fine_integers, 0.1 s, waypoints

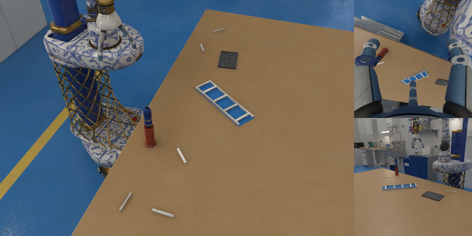R 298 -232 332, 0 0 -100, 0 100 0, 142, tips 0 -82 147, 71 41 147, -71 41 147. Base. Camera 1040 -1112 1056, -33 63 -71, 89 46 -1
29755,-23165,33245,22,31404,63,14210,0,-8180,14669,7074,4072,14674,-7073,4072,14675,0,0,0

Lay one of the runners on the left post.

29767,-23265,33214,22,31410,92,14210,0,-8180,14669,7073,4070,14675,-7073,4070,14675,2544,-7490,295
